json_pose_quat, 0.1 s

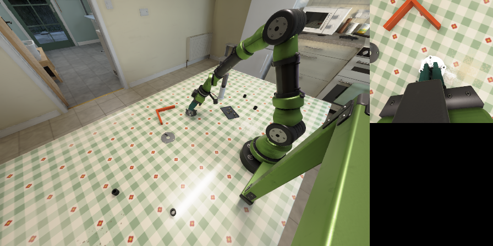R 446 3 59, 39 26 -88, 56 -83 0, 11. Camera 38 445 547, 50 -47 -73, -69 -73 0
{"arm": {"position": [0.446, 0.003, 0.059], "rotation": [0.071, -0.927, -0.287, -0.231], "gripper": 0.011}}

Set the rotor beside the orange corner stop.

{"arm": {"position": [0.447, 0.004, 0.075], "gripper": 0.000}}
